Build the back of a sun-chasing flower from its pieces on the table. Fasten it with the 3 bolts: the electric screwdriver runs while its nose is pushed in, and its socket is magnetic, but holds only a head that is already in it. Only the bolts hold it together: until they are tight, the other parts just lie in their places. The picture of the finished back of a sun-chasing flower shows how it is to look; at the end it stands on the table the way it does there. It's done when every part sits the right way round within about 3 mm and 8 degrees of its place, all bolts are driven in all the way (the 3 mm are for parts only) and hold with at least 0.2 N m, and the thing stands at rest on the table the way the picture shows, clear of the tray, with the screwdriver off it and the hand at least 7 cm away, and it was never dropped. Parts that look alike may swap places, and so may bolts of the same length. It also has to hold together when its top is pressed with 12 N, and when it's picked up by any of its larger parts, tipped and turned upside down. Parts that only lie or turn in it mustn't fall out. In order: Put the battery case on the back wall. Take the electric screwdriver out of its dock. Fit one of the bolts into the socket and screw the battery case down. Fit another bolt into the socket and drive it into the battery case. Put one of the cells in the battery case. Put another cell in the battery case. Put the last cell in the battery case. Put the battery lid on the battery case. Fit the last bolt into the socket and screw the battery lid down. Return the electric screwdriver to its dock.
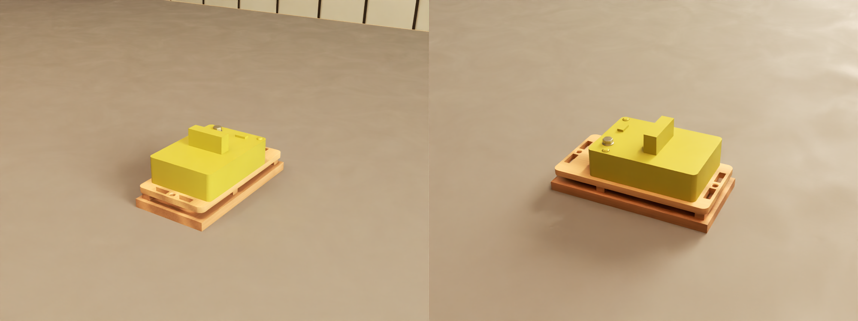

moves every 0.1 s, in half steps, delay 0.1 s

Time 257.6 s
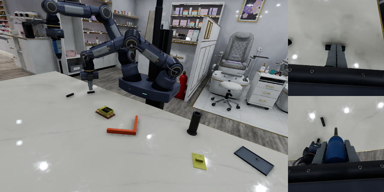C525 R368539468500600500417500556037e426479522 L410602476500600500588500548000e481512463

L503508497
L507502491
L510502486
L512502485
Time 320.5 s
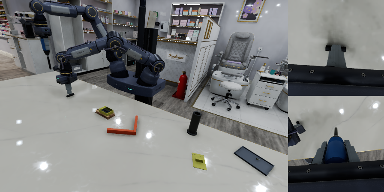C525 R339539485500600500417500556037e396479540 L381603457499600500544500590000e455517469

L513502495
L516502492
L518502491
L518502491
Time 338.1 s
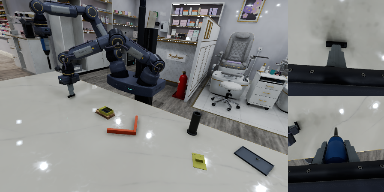C525 R339539485500600500417500556037e396479540 L386603454499600500544500590000e458513467

L496504506
L490502508
L486502509
L486502509
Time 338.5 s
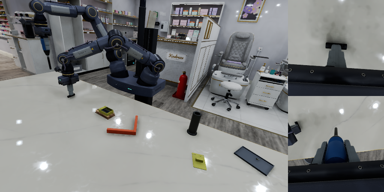C525 R339539486500600500417500556037e396479540 L385603455499600500544500590000e457514467

L484502510
L488502508
hold
hold
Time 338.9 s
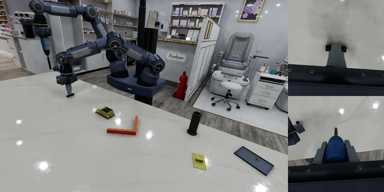C525 R339539486500600500417500556037e396479540 L382603457499600500544500590000e455517469

L503500501
L503496501
L503490501
L501484504
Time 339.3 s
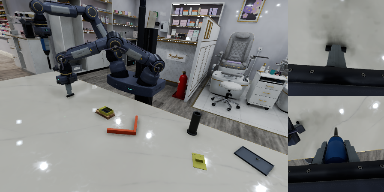C525 R339539485500600500417500556037e396479540 L382603457499600500544500590000e455517469

L497484510
L494486513
L495486515
L498486513
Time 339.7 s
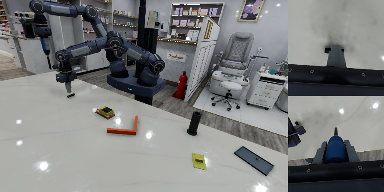C525 R339539486500600500417500556037e396479540 L380600458499600500544500590000e455516470

L499490509
hold
hold
hold
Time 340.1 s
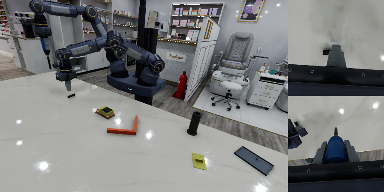C525 R339539485500600500417500556037e396479540 L380599460499600500544500590000e454516471

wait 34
L509500495
L517504488
L529506479
L534508475500498500500
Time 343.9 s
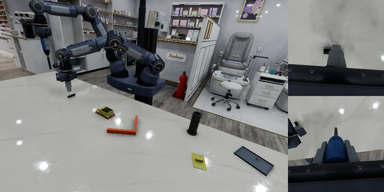C525 R339539486500600500417500556037e396479540 L381600459499600500544500590000e455515470

L529510479
L519514487
L509512495
L504512501
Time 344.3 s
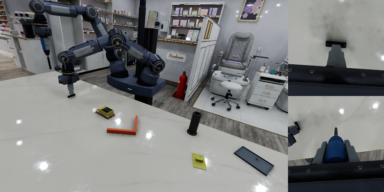C525 R339539485500600500417500556037e396479540 L386602455499600500544500590000e458513467

L499508504
L491504505
L486504509
L486504509
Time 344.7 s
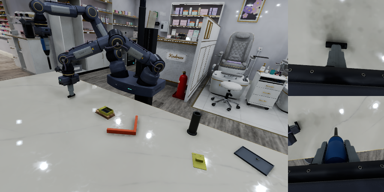C525 R339539486500600500417500556037e396479540 L386603455499600500544500590000e457514467

L486504507
L486504507
L491504505
L497504503
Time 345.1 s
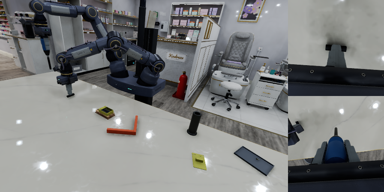C525 R339539486500600500417500556037e396479539 L382603456500600500544500590000e455517469

L500502500
L502498499
L502492499
L503486501
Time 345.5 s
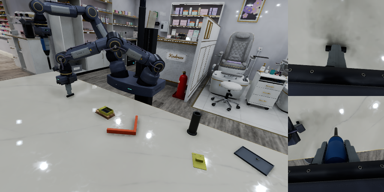C525 R339539485500600500417500556037e396479539 L381603457500600500544500590000e454517469

L500484506
L498484511
L495486515
L495486515
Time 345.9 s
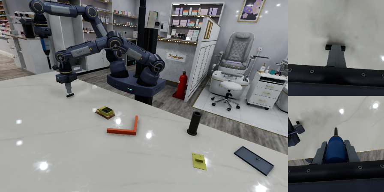C525 R339539485500600500417500556037e396479540 L381601458499600500544500590000e455516470

L498490511
hold
hold
hold
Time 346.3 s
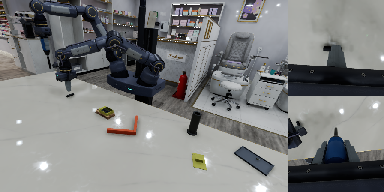C525 R339539485500600500417500556037e396479540 L380599460499600500544500590000e454516471

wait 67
L502498499500500500540
L504500492499500498540
L507500485498502494540
L508500487499502496540
L504498494499500498540
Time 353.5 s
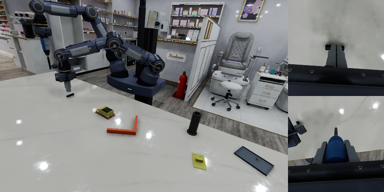C525 R339539485500600500417500556037e396479540 L380599458502600499544500590008e454517471

L504498499500500500540
L503498501498500501533
hold
hold
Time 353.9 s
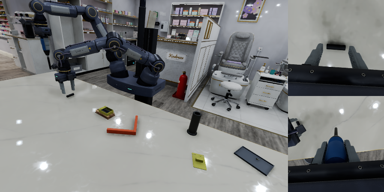C525 R339539485500600500417500556037e396479540 L381600457502600499544500590062e453517471

L502506499
L504516499
L504522499
L504522501
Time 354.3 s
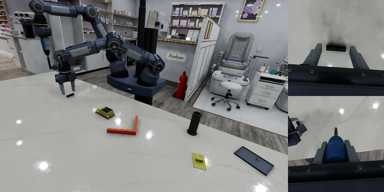C525 R339539485500600500417500556037e396479540 L381602457502600499544500590062e453518471

L503514501
hold
hold
hold
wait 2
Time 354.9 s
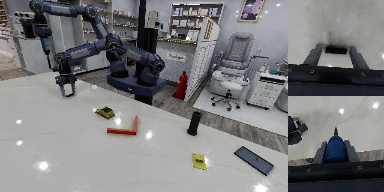C525 R339539485500600500417500556037e396479540 L381604457502600499544500590062e453519470

L503498501500500500495
hold
L503498501500500500495
L503498501500500500495
L503498501500500500495
hold
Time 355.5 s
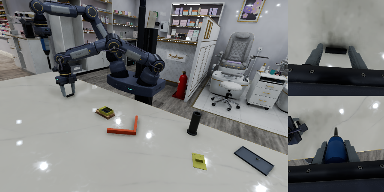C525 R339539485500600500417500556037e396479540 L381604457502600499544500590057e453519470

L502498499501500502495
L502498499501500502495
L504498501500500500495
L503498501
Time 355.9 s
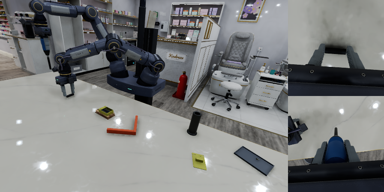C525 R339539485500600500417500556037e396479540 L381604457502600499544500590049e453519470

L503498501500500500495
hold
L503498501500500500504
hold
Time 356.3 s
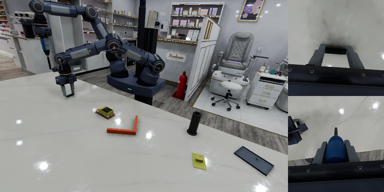C525 R339539485500600500417500556037e396479540 L381604457502600499544500590048e453519470

hold
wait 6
L504492501
L504476501
L508454497501498502500
